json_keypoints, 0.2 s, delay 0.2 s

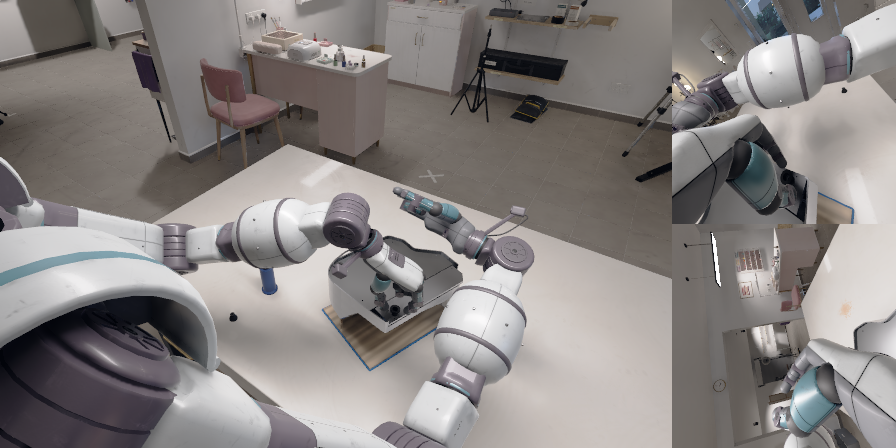R 667 -151 398, -43 73 53, 58 68 -45, 13, tips 21 35 153, 23 82 155, 9 54 93. L 546 -216 192, 5 3 -100, -43 90 1, 17, tips 21 -32 153, 23 -84 155, 9 -55 90. Base. Camera 16 -441 884, 63 46 -63, 58 -81 -1
{"right": {"points": [719.1, -238.1, 333.8, 657.9, -161.7, 405.1, 676.8, -139.8, 390.4], "thumb": [21.5, 35.1, 153.0], "index": [23.4, 81.8, 154.5], "middle": [8.9, 54.2, 92.6]}, "left": {"points": [539.8, -220.1, 312.1, 537.7, -199.6, 192.4, 553.7, -233.1, 192.1], "thumb": [21.2, -32.2, 153.2], "index": [22.8, -84.2, 155.1], "middle": [8.9, -55.3, 90.3]}, "base": [0.0, 0.0, 0.000]}

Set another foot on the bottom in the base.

{"right": {"points": [719.2, -238.1, 333.9, 658.0, -161.8, 405.3, 677.0, -139.7, 390.5], "thumb": [21.5, 35.5, 153.1], "index": [23.3, 81.2, 154.5], "middle": [8.9, 54.2, 92.8]}, "left": {"points": [535.8, -206.3, 335.5, 534.0, -186.4, 215.8, 549.4, -218.7, 215.6], "thumb": [21.1, -32.4, 153.2], "index": [22.8, -82.2, 155.1], "middle": [8.9, -54.2, 92.7]}, "base": [0.0, -0.1, 0.000]}
